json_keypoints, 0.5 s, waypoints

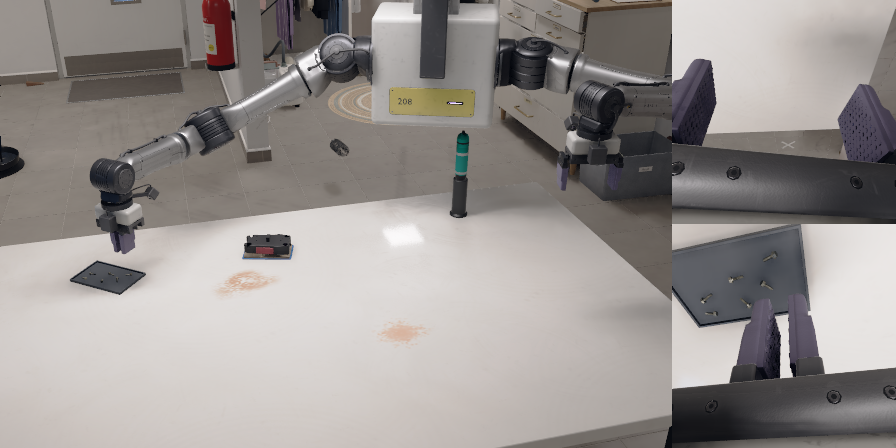R 477 -674 94, 1 0 -100, 28 96 0, 11. L 401 340 276, 0 0 -100, -14 99 0, 94. Base. Camera 1919 74 948, -87 -15 -46, -16 99 -2
{"right": {"points": [476.7, -674.2, 213.9, 473.1, -688.6, 93.9, 481.7, -659.1, 94.0]}, "left": {"points": [400.1, 340.4, 395.8, 392.4, 396.9, 275.8, 408.8, 284.0, 275.8]}, "base": [0.0, 0.0, 0.000]}

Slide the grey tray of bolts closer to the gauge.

{"right": {"points": [472.3, -652.4, 135.1, 468.7, -667.0, 15.1, 476.8, -637.4, 15.2]}, "left": {"points": [400.1, 340.5, 395.9, 392.5, 396.9, 275.8, 408.8, 284.1, 275.9]}, "base": [-0.1, 0.0, 0.000]}
